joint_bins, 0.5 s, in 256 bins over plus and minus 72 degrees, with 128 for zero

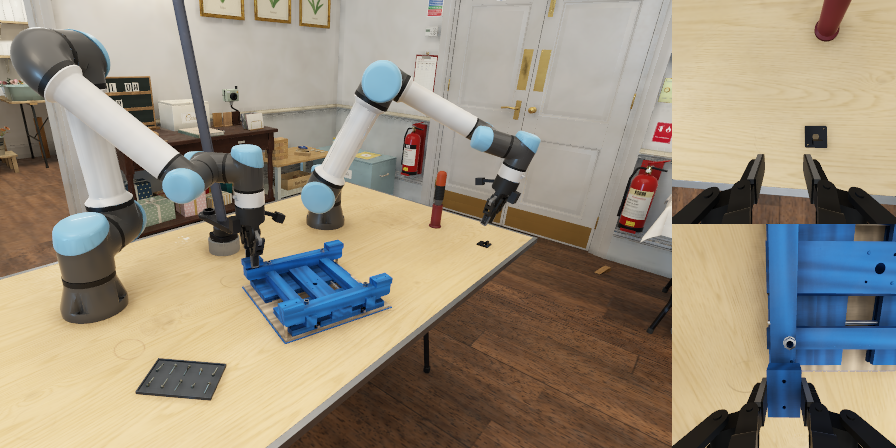R joints 39 -5 133 129 90 144, 266 -82 104, 1 0 -100, 96 -27 1, 32. L joints -35 26 89 101 93 -34, 607 648 124, -23 -9 -97, -2 100 -9, 42. Camera 1106 -685 624, -62 69 -38, 73 68 4

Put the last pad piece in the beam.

128 128 128 128 128 128 69 125 136 125 136 136 125 124
